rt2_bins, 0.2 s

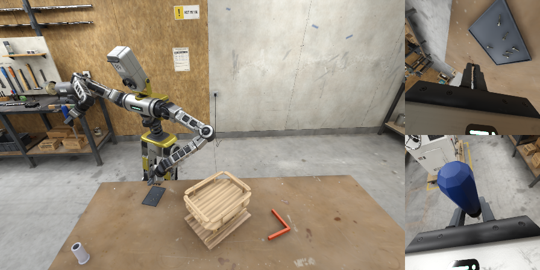R 402 -305 438, 43 -67 -60, -84 -54 0, 32. L 323 238 96, 24 -60 -76, 65 69 -34, 6. Base. Camera 880 1003 944, -72 -47 -51, -52 85 -4

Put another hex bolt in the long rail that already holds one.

0 128 128 128 128 128 128 204 117 137 142 146 172 140 254 128 128 128
